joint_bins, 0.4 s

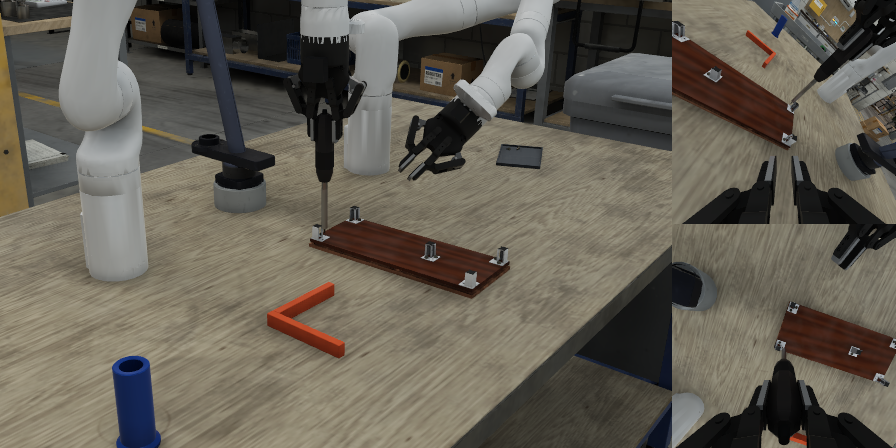R joints 27 13 -33 113 8 56 48, 258 -54 215, 0 1 -100, 93 36 0, 28. L joints -59 76 -68 132 24 30 44, 291 158 102, -21 -83 -52, -80 -16 58, 16. Camera 1074 -1027 571, -58 72 -38, 77 63 1

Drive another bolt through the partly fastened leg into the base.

129 130 128 131 130 124 126 0 94 70 146 123 96 164 82 33
